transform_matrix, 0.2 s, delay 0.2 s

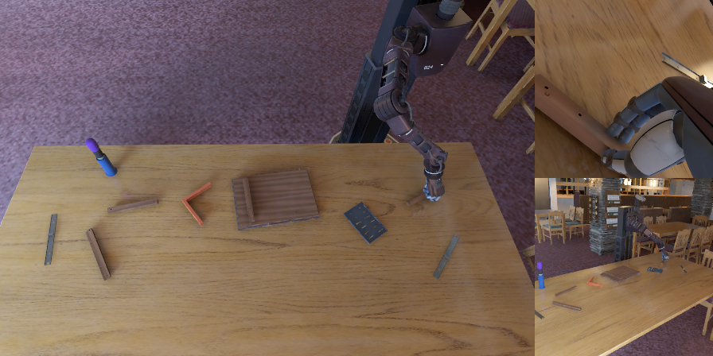R 539 -146 23, -15 -3 -99, 97 21 -15, 13, tips 13 23 104, 20 48 105, 6 50 105, -8 35 51, -18 34 46. Base. Camera 970 -966 1180, -50 16 -85, 28 96 2
matrix: -0.213 0.965 -0.150 0.539 0.977 0.210 -0.035 -0.146 -0.002 -0.154 -0.988 0.023; gripper: 0.013; thumb: 0.013 0.023 0.104; index: 0.020 0.048 0.105; middle: 0.006 0.050 0.105; ring: -0.008 0.035 0.051; little: -0.018 0.034 0.046
base: 0.000 0.000 0.000

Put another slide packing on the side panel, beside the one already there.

matrix: -0.213 0.879 -0.426 0.545 0.977 0.192 -0.094 -0.146 -0.001 -0.436 -0.900 0.022; gripper: 0.000; thumb: 0.013 0.028 0.103; index: 0.020 0.046 0.105; middle: 0.006 0.047 0.105; ring: -0.009 0.034 0.051
